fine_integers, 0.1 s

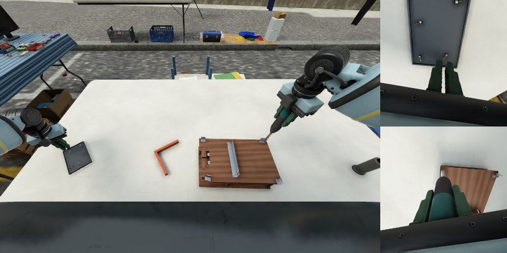R 484 -336 238, 1 -1 -100, -96 -28 0, 33. L 481 598 41, 0 -1 -100, -53 85 -1, 7. Base. Camera 154 0 611, 62 0 -78, 0 -100 0
48353,-33557,23769,25083,-18812,194,3256,48135,59831,4114,8725,-30158,195,735,0,0,0

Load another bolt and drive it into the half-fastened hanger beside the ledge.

48353,-33614,23166,25005,-18912,188,0,48132,59843,4089,8715,-30160,188,868,-9,24,1
